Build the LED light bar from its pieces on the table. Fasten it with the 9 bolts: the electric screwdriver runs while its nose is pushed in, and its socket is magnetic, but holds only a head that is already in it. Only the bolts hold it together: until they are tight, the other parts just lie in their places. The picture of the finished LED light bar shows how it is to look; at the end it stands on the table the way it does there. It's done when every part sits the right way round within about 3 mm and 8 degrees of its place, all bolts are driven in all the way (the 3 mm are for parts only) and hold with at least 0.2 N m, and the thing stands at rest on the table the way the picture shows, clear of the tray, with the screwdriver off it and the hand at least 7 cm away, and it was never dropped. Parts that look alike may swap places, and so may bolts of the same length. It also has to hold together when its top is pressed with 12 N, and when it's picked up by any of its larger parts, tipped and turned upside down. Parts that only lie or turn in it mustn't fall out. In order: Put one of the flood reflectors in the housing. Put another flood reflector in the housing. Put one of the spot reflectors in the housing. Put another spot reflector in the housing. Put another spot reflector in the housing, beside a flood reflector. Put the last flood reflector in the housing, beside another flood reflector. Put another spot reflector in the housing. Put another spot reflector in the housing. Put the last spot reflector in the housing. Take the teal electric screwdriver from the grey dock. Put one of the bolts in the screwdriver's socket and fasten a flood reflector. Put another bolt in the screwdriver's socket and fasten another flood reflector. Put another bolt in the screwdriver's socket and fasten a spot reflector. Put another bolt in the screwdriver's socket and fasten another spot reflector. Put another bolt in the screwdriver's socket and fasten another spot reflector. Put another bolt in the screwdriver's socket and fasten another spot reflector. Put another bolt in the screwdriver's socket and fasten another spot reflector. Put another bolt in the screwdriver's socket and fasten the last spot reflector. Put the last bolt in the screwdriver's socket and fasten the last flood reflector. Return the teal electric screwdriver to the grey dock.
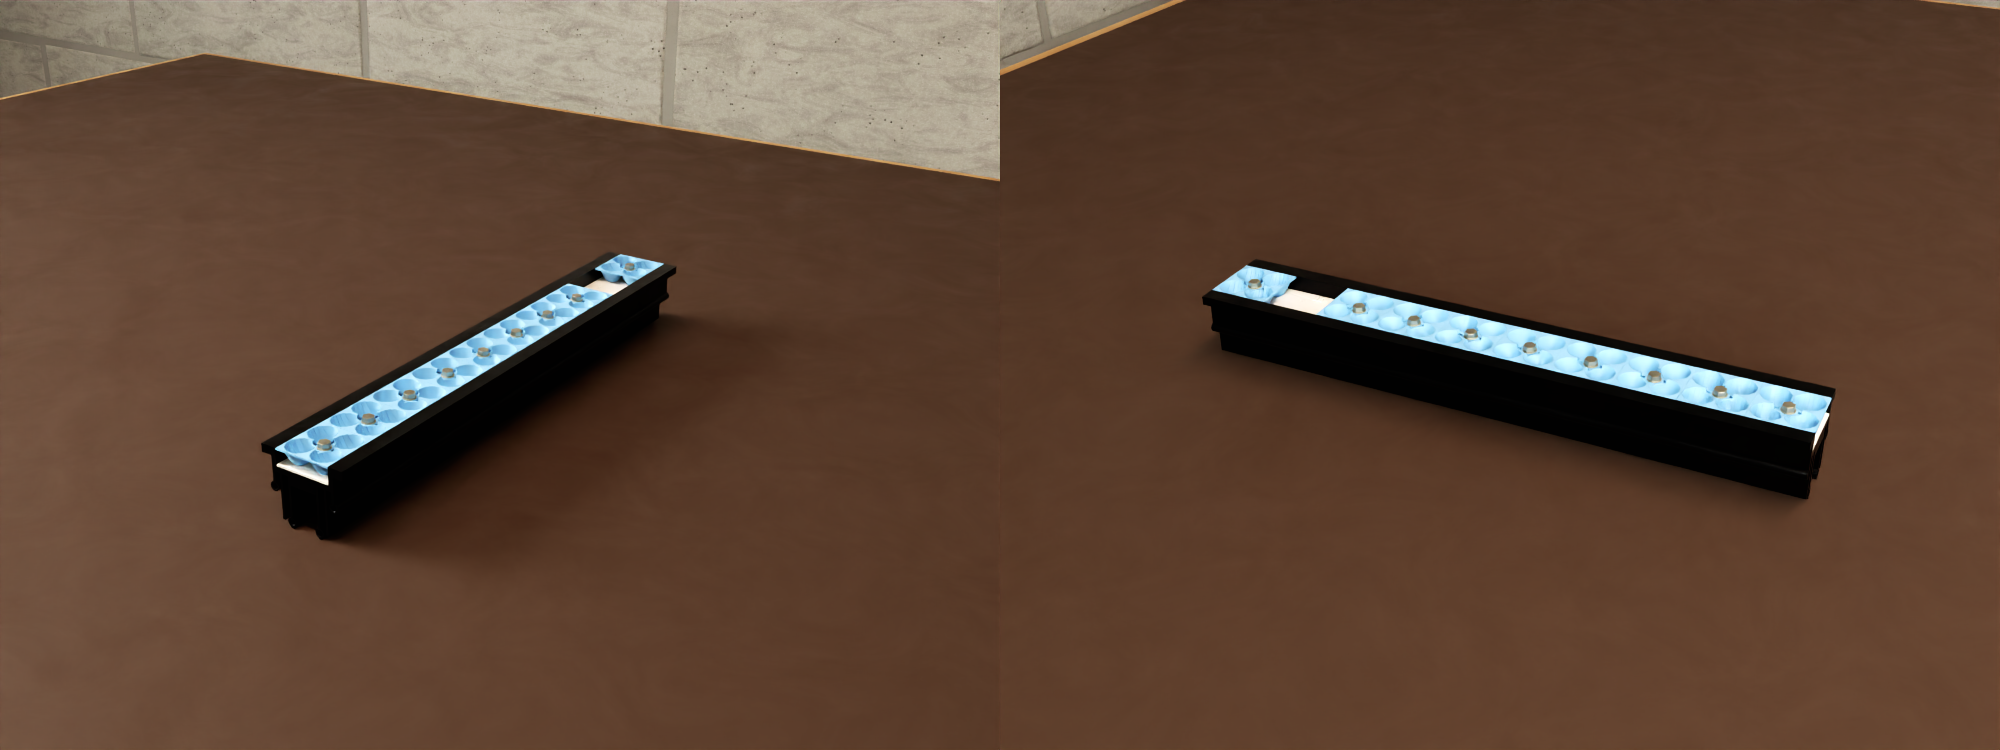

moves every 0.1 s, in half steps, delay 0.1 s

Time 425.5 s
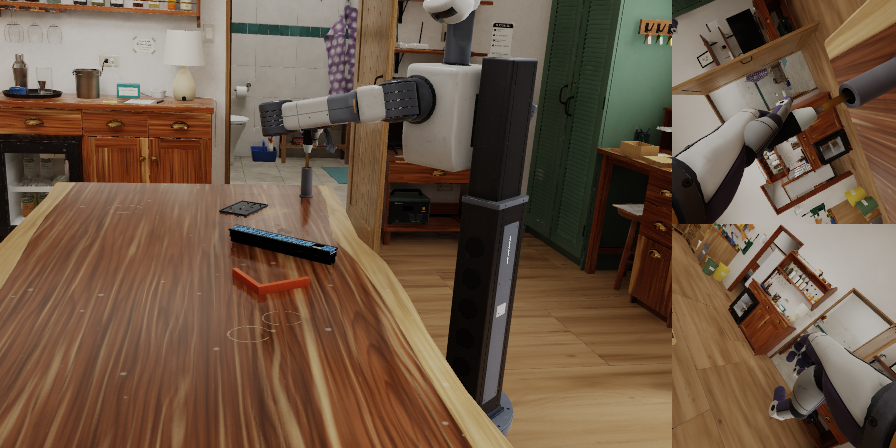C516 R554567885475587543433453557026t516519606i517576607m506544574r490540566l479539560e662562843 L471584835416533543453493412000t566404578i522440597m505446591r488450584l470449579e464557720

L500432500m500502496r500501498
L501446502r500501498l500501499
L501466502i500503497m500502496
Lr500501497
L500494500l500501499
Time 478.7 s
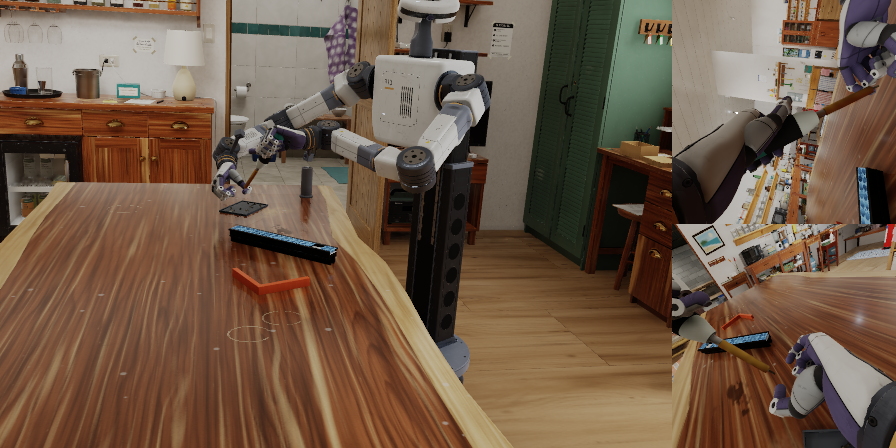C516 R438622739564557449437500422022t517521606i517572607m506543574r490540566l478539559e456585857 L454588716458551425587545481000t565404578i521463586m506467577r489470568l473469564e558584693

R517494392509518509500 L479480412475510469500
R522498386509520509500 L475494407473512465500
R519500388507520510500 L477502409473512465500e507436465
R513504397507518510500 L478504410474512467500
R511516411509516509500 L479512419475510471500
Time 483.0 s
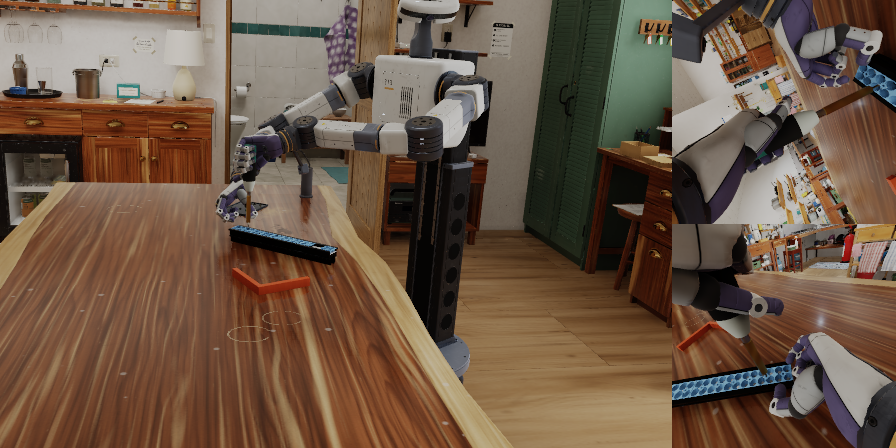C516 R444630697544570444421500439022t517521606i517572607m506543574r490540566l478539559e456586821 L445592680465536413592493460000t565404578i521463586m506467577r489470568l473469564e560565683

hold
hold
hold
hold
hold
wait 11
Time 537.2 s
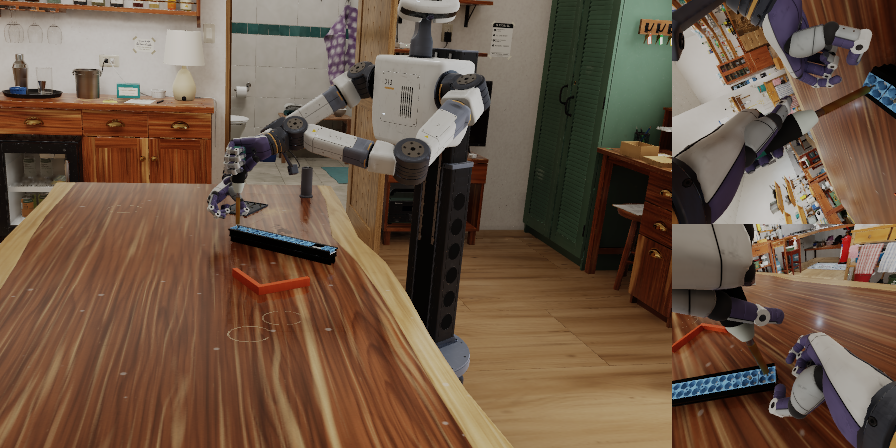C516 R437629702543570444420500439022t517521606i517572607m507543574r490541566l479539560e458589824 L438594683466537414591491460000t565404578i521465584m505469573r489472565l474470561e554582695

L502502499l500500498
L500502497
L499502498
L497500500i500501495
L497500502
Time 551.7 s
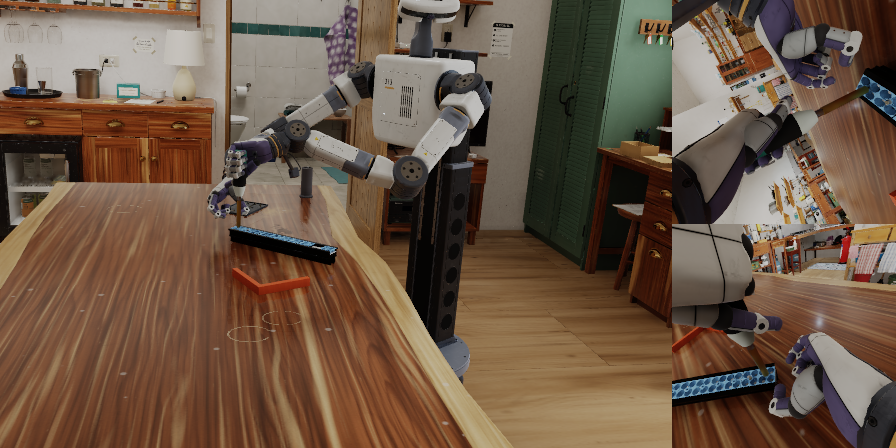C516 R437629702543570444420500439022t517521606i517572607m507543574r490541566l479539560e458589824 L438596683466538414591491460000t566404578i521466583m505470572r489472564l473471559e554596707

hold
L499508498
hold
L499510498
hold
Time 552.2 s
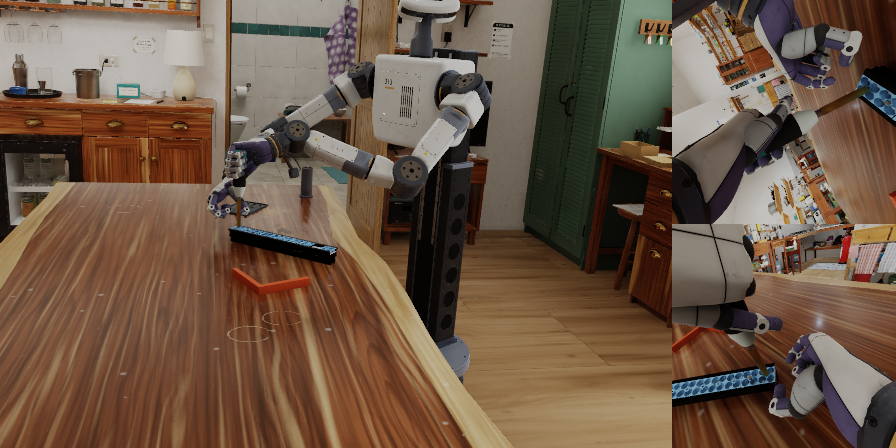C516 R437629702543570444420500439022t517521606i517572607m507543574r490541566l479539560e458589824 L438597682466538414591491460000t566404578i521466583m505470572r489472564l473471559e554595707

hold
hold
hold
L500510497
hold
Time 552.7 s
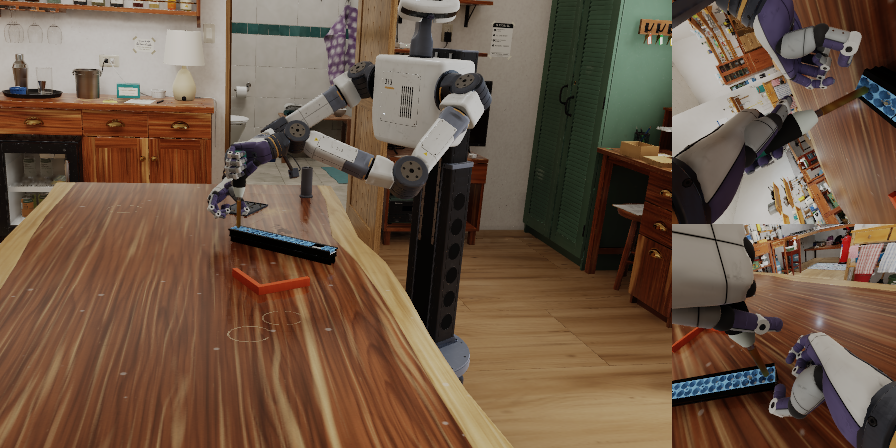C516 R437629702543570444420500439022t517521606i517572607m507543574r490541566l479539560e458589824 L438597682466538414591491460000t566404578i521466583m505470572r489472564l473471559e554596707

hold
hold
hold
L499510498
hold
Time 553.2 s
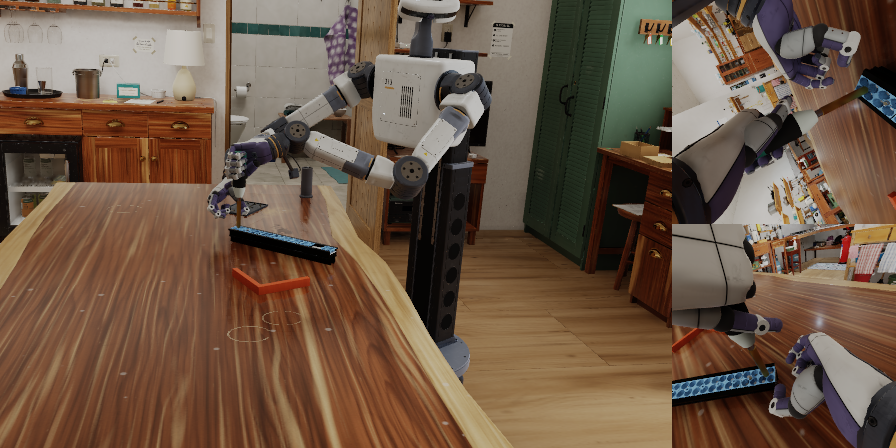C516 R437629702543570444420500439022t517521606i517572607m507543574r490541566l479539560e458589824 L438597682466539414591491460000t566404578i521466583m505470572r489472564l473471559e554596707

hold
hold
hold
hold
L499510498
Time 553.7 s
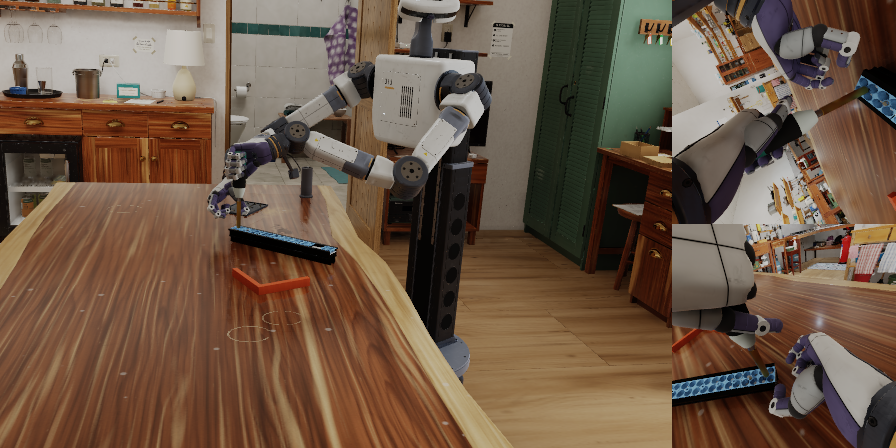C516 R437629702543570444420500439022t517521606i517572607m507543574r490541566l479539560e458589824 L438597682466539414591491460000t566404578i521466583m505470572r489472564l473471559e554596707

hold
hold
hold
hold
L500510497
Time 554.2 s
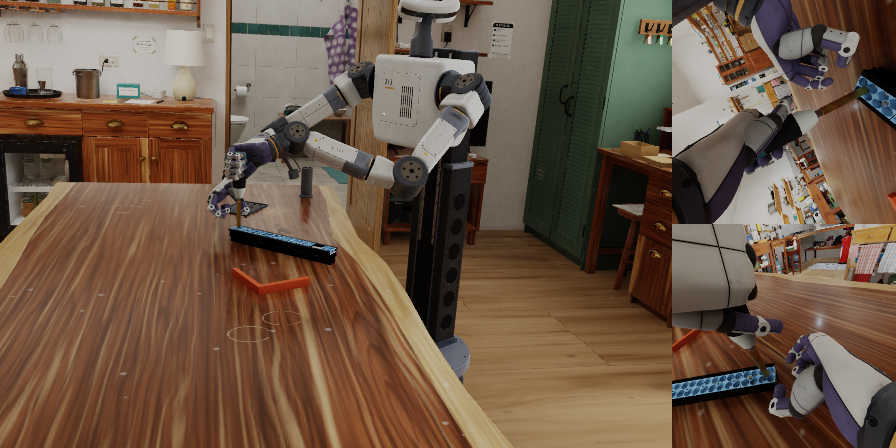C516 R437629702543570444420500439022t517521606i517572607m507543574r490541566l479539560e458589824 L438598682466539414591491460000t566404578i521466583m505470572r489472564l473471559e554596707

hold
hold
hold
L499510498
hold
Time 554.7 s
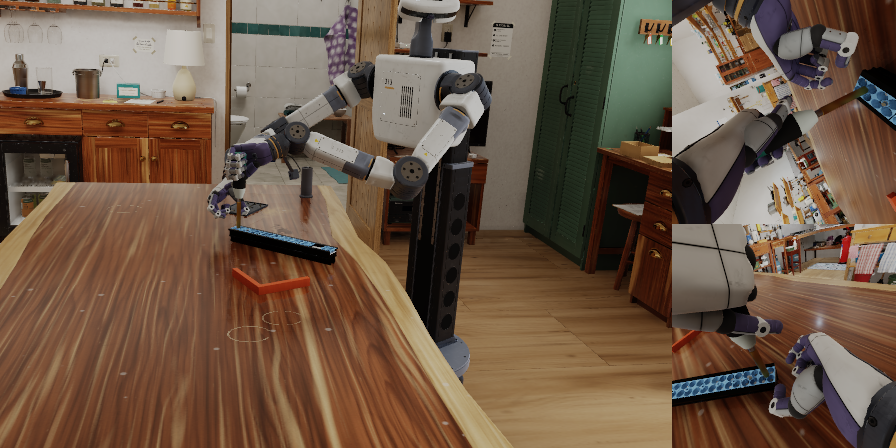C516 R437629702543570444420500439022t517521606i517572607m507543574r490541566l479539560e458589824 L438598682466539414591491460000t566404578i521466583m505470572r489472564l473471559e554596707

hold
hold
hold
L499510498
hold
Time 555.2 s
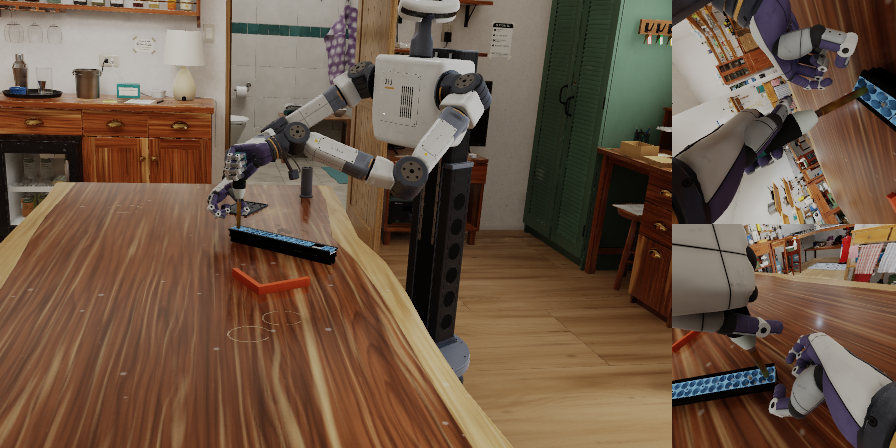C516 R437629702543570444420500439022t517521606i517572607m507543574r490541566l479539560e458589824 L438598682466539414591491460000t565404578i521466583m505471571r489473564l473471559e554596707

Li500501495m500498494r500498495l500500498
Lm500498493
hold
hold
hold
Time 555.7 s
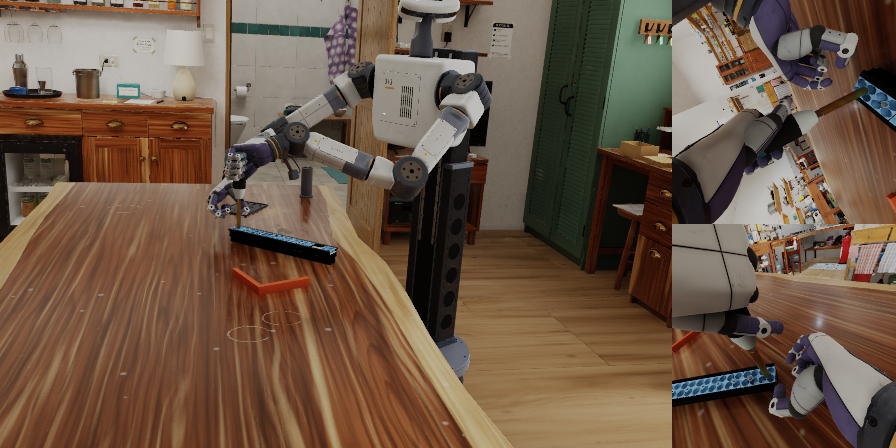C516 R437629702543570444420500439022t517521606i517572607m507543574r490541566l479539560e458589824 L438598682466539414591491460000t566404578i521466582m505471571r489473563l473471558e554596707

Le500516517
hold
hold
hold
hold
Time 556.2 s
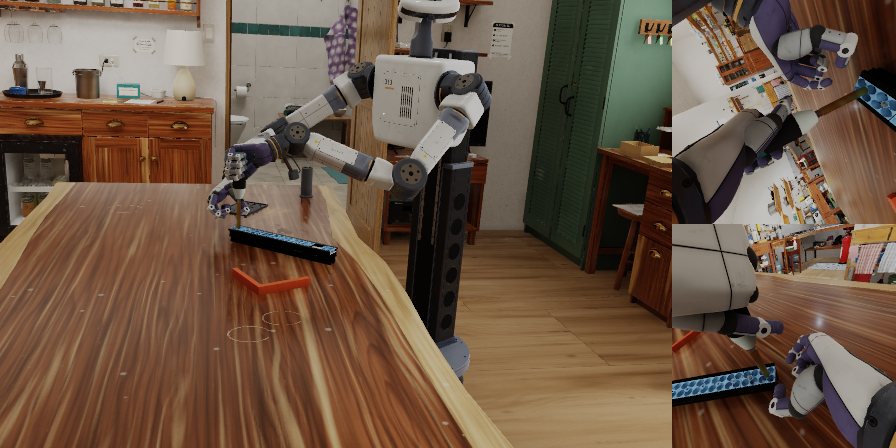C516 R437629702543570444420500439022t517521606i517572607m507543574r490541566l479539560e458589824 L438598682466538414591491460000t566404578i521466582m505471571r489473563l473471558e554597709

hold
hold
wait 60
R494500502
R489494508 L500508497
R478486518 L500506500
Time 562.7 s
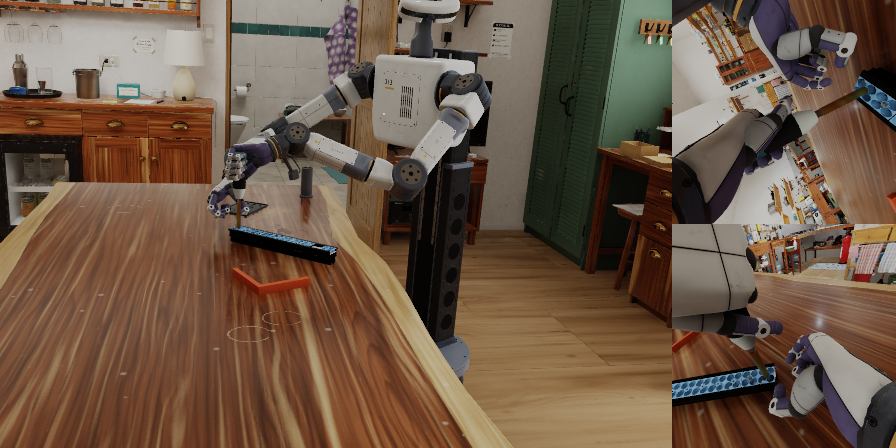C516 R437629702543570444420500439022t517521606i517572607m507543574r490541566l479539560e458589824 L438598682466538414591491460000t566404578i521466582m505471571r489473563l473471558e554597709

R470476531 L500504500
R465472540500494500500t500511500i501490500 L503502498
R463472544502484503500t500512500i501488500 L508502494501500504500
R471480545503470508500i501489500 L514504492504498509500
R485488545501454512500t501506500 L518504487508498514500
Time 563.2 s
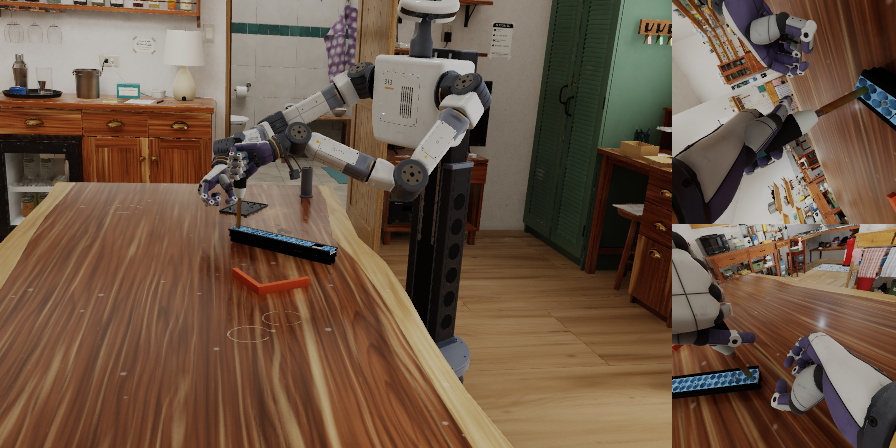C516 R428622713547572449428499431006t517532606i518562608m507543574r490541566l479539560e454584831 L440598682465539415592495460000t566404578i521466583m505471571r489473563l473471558e556599709

R498492546500442514500t500494500i500499500 L520506486509500516500
R507496544500434517500t500496499i500497499m500500498r500500498l500500498 L521508488508500519500
R510498542498432518500t500500498i501494498m500500497r500500497 L521508488507500517500
R513500542500430517500i501494497m500500497l500500497 L520508486509500516500
R513500542501430519500t501505498i501495498m500500497r500500497l500500497 L520510486510500517500
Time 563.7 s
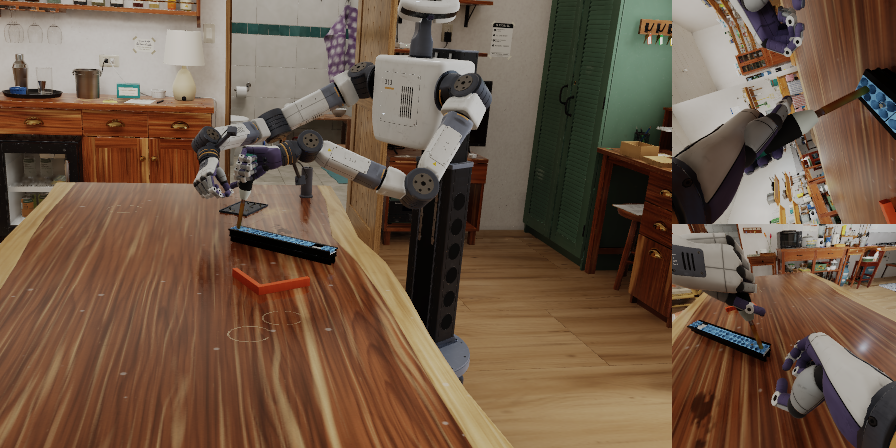C516 R430621726556580478476491403003t517532605i519556606m507543571r490541563l479540558e453582827 L445599679459540418591511460000t566404578i521466583m505471571r489473563l473471558e564604709

R513498540501430519500t500504499i500498499m500500497r500500497 L521512488510500517500
R512498541501430519500t500501502i499505503m500500502r500500502l500500502 L522512487508500519500
R511498543501432519500m500500502r500499503l500500502 L522512487508500519500
R511498543500432517500 L521512488509498516500
R513498545499432516500m499500502r500500502l500500502 L519512489509498516500
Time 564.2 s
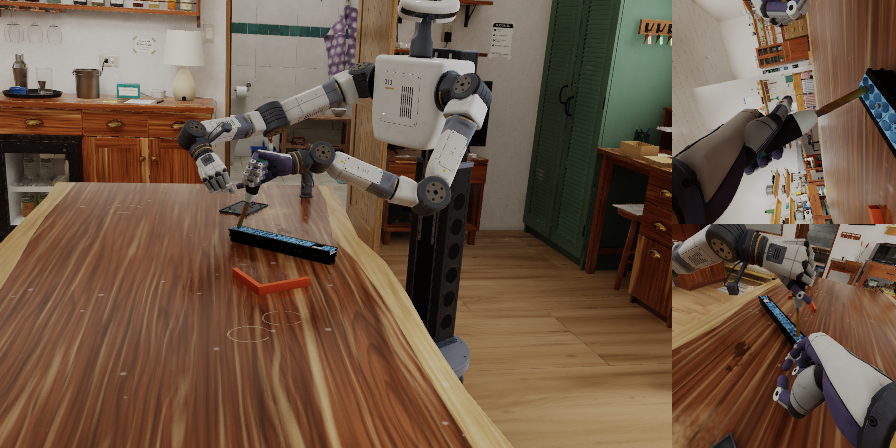C516 R433621736547588506531490406002t518535606i518559608m507543572r490540564l479540558e452576817 L449601676454541421588527462000t566404578i521466583m505471571r489473563l473471558e571608710

R514498547496430515500e498468470 L516510491506498513500
R516498550494430516500m500500502 L511502495503500508500
R516498553492432513500r500500501 L504496499
R514502554491432511500 L503490500
R513502552487432509500 L503482500
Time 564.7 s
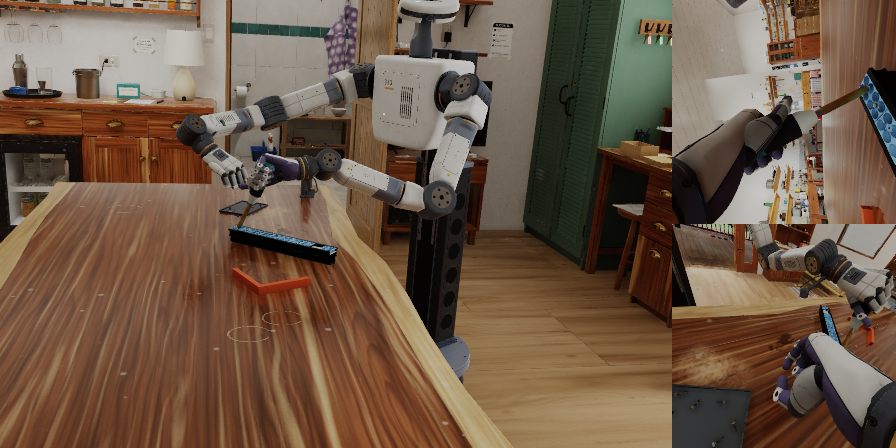C516 R436620750526594523581492442002t518534607i518560608m507543574r490540566l479539559e452570812 L452602675451540423586535463000t566404578i521466583m505471571r489473563l473471558e575611712

R516500550486432508500 L502472499
R516500550486432505500e488488528 L503466505
R514498551486432505500e479470537 L506460515504498502500
R513500552485432503500e477460541 L510460532511496505500e496502508
R516508553484432502500e479460539 L514460551516494508500e497502510
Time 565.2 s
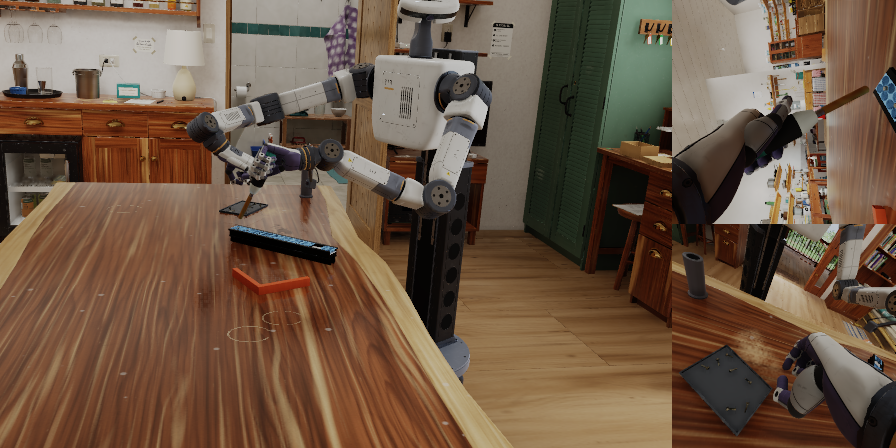C516 R439620764505598518600494506002t518534607i518560608m507543574r490540566l479539559e448566821 L453593678451541423586537465000t566404578i521466583m505471571r489473563l473471558e574611711

R516520553484434499500e484462536 L514460564519492509500e496500505
R514532551486436498500e488470531 L512458568519492509500e488496501
R510542549487436495500e491480526 L510456569519492509500e483492497
R506552547487438492500 L512458568519492509500e482490496
R507556541490446493500 L514462564517492507500e481488494
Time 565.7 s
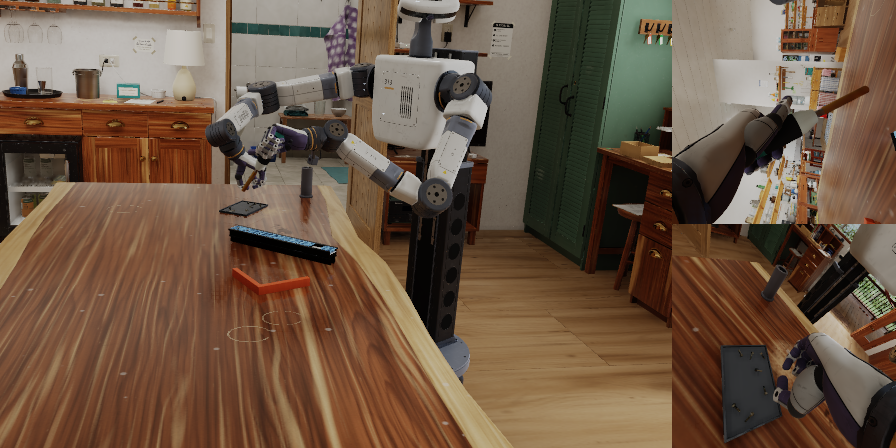C516 R442629776501600505580496560002t518534607i518560608m507543574r490540566l479539559e445560829 L457583695452549427584549478000t566404578i521466583m505471571r489473563l473471558e572610711

R506552530494462495500 L512464555515494507500e480486492
R502538516498478497500 L509470543513496505500e481486494
R500524507499490498500 L504480529510496503500e485488493
R501514502 L502490516506498501500
L500496507
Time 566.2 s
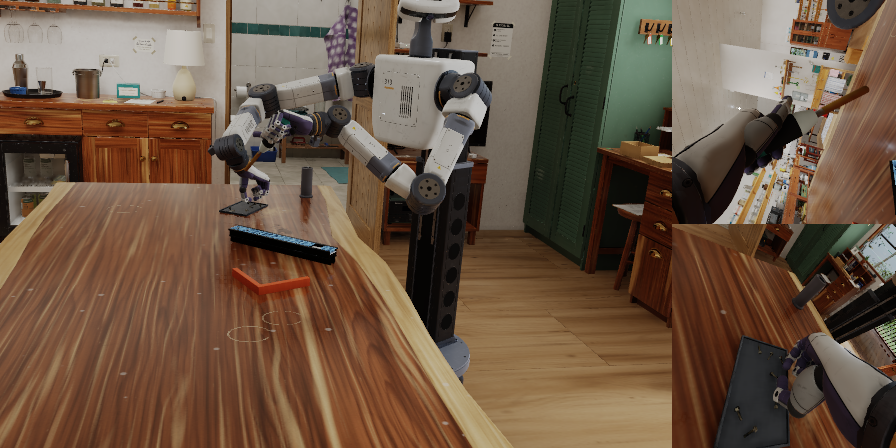C516 R443638780503600502566496575002t518534607i518560608m507543574r490540566l479539559e445563830 L459577705453553430583554486000t566404578i521466583m505471570r489473563l473471558e568606709

hold
hold
hold
L501498502
hold
hold
hold
L500498500
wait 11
R500502500
R500506500500498500500
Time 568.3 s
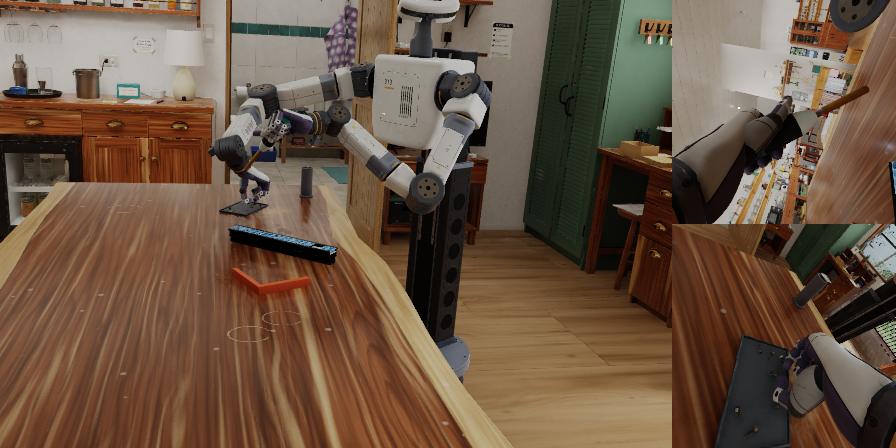C516 R443638780503600502566496575002t518534607i518560608m507543574r490540566l479539559e445563830 L458577705453553430583554486000t566404578i521466583m505471570r489473563l473471558e567606710

R500510500500496500500
R500512500500496500500
R498510501500496500500
R498508501500496500500
R500508503500496500500
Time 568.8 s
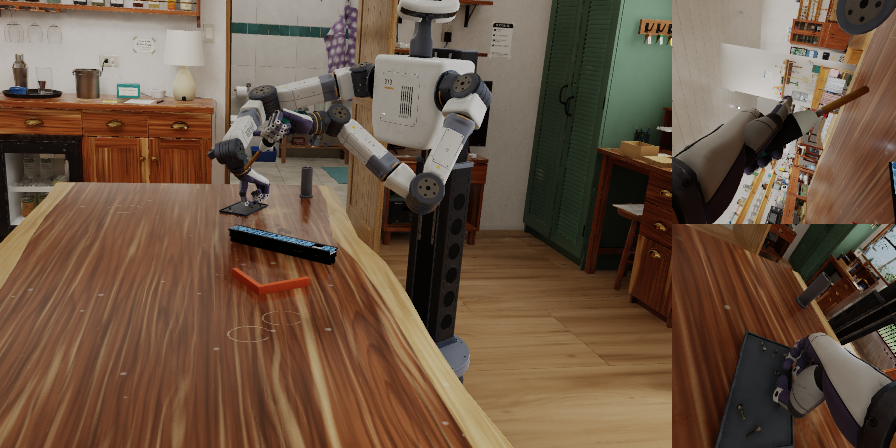C516 R442641780503600502564496577002t518534607i518560608m507543574r490540566l479539559e446564829 L458577705453553430583554486000t566404578i521466583m505471570r489473563l473471558e567606710

R500508503
R500510503
R501510502
R501510502
R498508501
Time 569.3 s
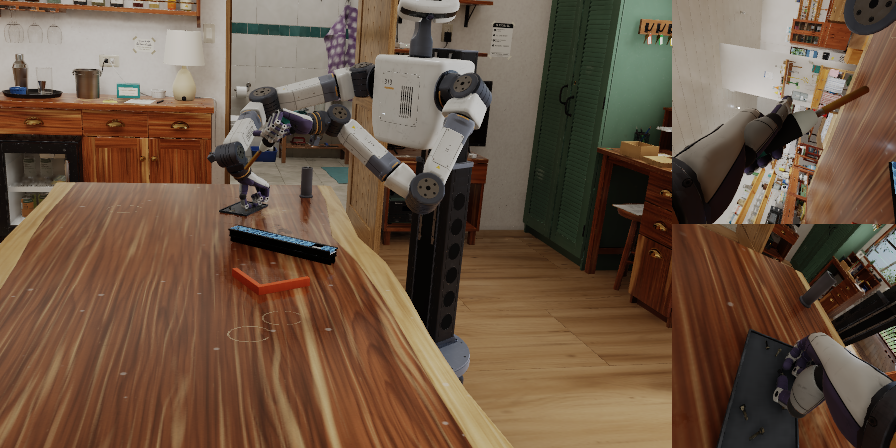C516 R442643781503600503563496578002t518534606i518560608m507543574r490540566l479539559e446565829 L458577705453553430583554486000t566404578i521466583m505471570r489473563l473471558e567606710

R500500500
hold
hold
hold
hold
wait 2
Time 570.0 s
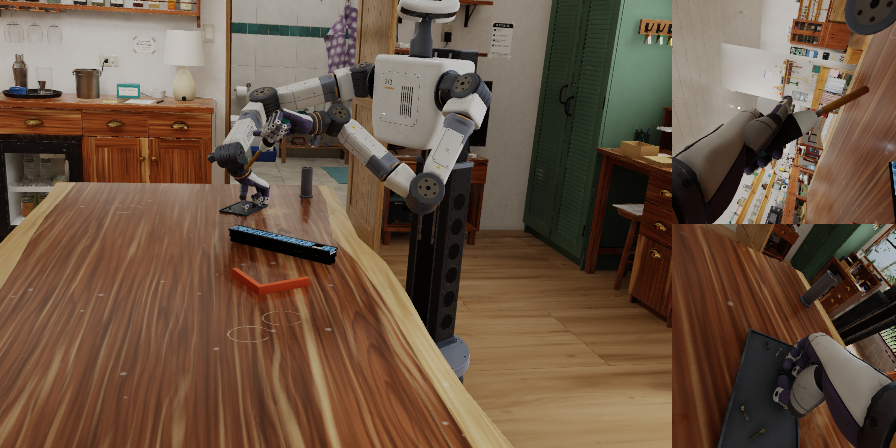C516 R442643781503600502563496578002t518534606i518560608m507543574r490540566l479539559e446566829 L458577705453553430583554486000t566404578i521466583m505471570r489473563l473471558e567606710

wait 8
R498500501
R498502501
R498504501
R500506500
Rt500501499i500499499
R500504500t500503499i500496499m500500499r500500498l500500499
Rt501505498i501494498m500500497r500500497l500500497
Rt501505498i501495498l501500497
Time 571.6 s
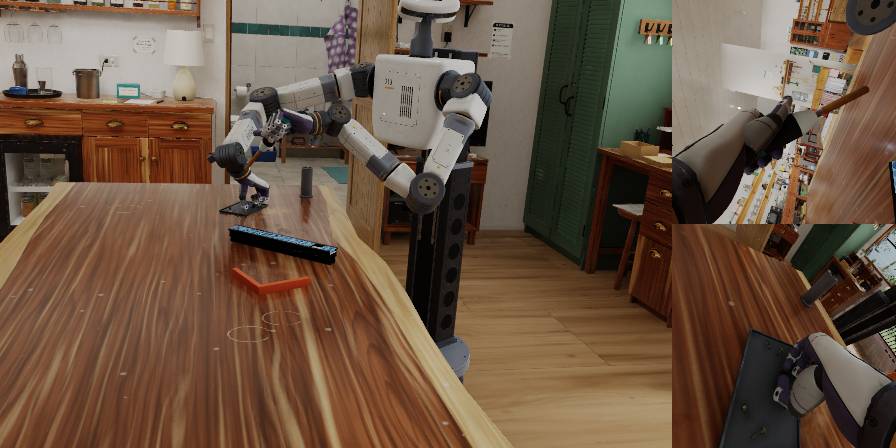C516 R442644781503600502563496578001t517535605i518559607m507543574r490540566l479539559e446566829 L459577705453553430583555486000t566404578i521466583m505471570r489473563l473471558e567606710

Rt501504498i501496498m500500497r500500497
R500502500t500503499m500500497r500500497l501501498
Rt500502500i500498500m500500497l500500498
R501502502t500502500m500500497r500500497l500500498
R501504502t500503500i500497500m500500497r500500497l500500498
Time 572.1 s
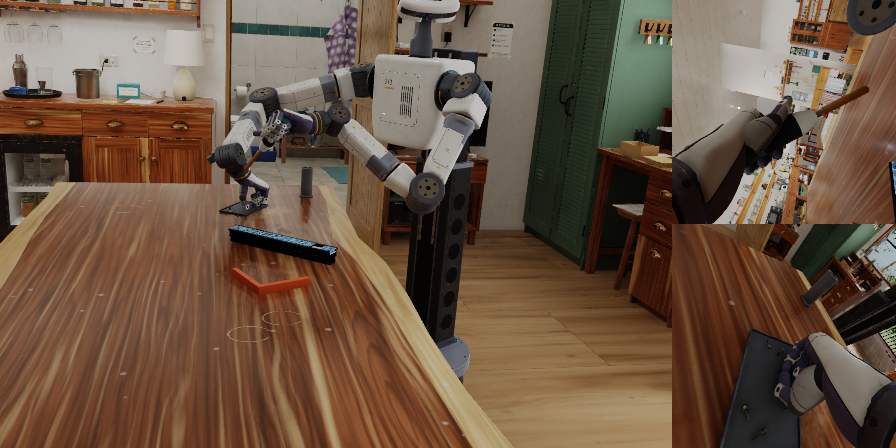C516 R442644781503600503563496578000t518540604i519554605m507543569r490540561l479540555e446566829 L459577705453553430583554486000t566404578i521466583m505471570r489473563l473471558e567606710

Rm500500497l500501498
R500504500m500500497r500501498l500501498
R500504500t500504499i501496499l500501498
Rm500501498r499501498
hold
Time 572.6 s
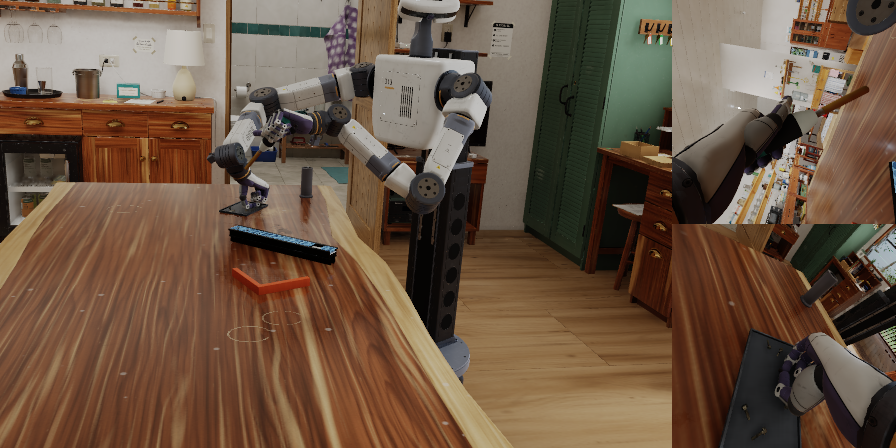C516 R442644781503600503563496578000t518540605i519554606m507543564r491541558l479541552e446566829 L459577705453553430583555486000t566404578i521466583m505471570r489473563l473471558e567606710

Rr499501499l500501499
R498504501m500501499r500502499
hold
hold
Ri500495498
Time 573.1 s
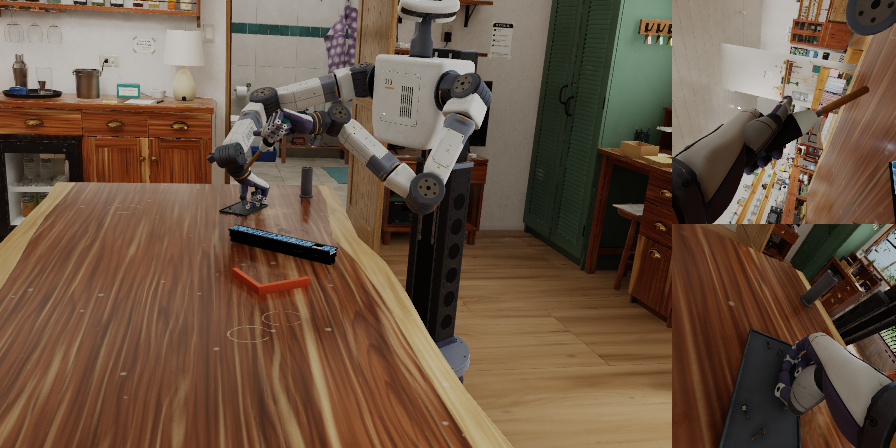C516 R442644781503600503563496578000t518540605i520554607m507545563r490543556l478542551e446566829 L459577705453553430583555486000t566404578i521466583m505471570r489473563l473471558e567606710

Re528580522
Ri500496498
Rt500502500i500498499m500500502r500500501l500499501
Rm500499503r500500502l501499502
R501504502m500499503
